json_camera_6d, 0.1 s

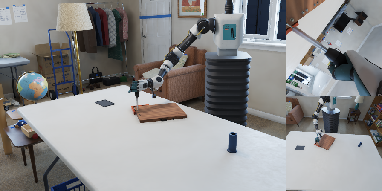R -107 -49 1942, -99 2 15, -14 28 -95, 0, tips 35 64 103, 20 38 68, 5 37 67, -9 34 62, -23 34 57. Base. Camera 692, -4 -96 -29
{"arm": {"position": [-0.107, -0.049, 1.942], "rotation": [0.060, 0.961, 0.269, -0.138, 0.275, -0.951], "gripper": 0.000, "thumb": [0.035, 0.064, 0.103], "index": [0.020, 0.038, 0.068], "middle": [0.005, 0.037, 0.067], "ring": [-0.009, 0.034, 0.062], "little": [-0.023, 0.034, 0.057]}, "base": [0.000, 0.000, 0.000]}

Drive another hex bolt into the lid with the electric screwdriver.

{"arm": {"position": [-0.107, -0.046, 1.942], "rotation": [0.065, 0.961, 0.269, -0.137, 0.276, -0.951], "gripper": 0.000, "thumb": [0.034, 0.065, 0.102], "index": [0.021, 0.047, 0.057], "middle": [0.006, 0.045, 0.057], "ring": [-0.010, 0.043, 0.052], "little": [-0.023, 0.043, 0.051]}, "base": [0.000, 0.000, 0.000]}
